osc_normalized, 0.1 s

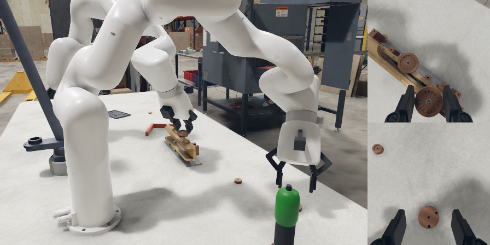R 538 -467 833, -32 -38 -87, -75 66 -1, 65. L 390 -63 887, 40 30 -87, 59 -81 -1, 41. Camera 37 -1019 1201, 34 90 -29, 94 -35 -1

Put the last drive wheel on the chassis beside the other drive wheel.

[0.000, 0.000, 0.000, 0.000, 0.000, 0.000, -0.46, 0.029, 0.022, 0.000, 0.000, 0.000, 0.000, 0.18]
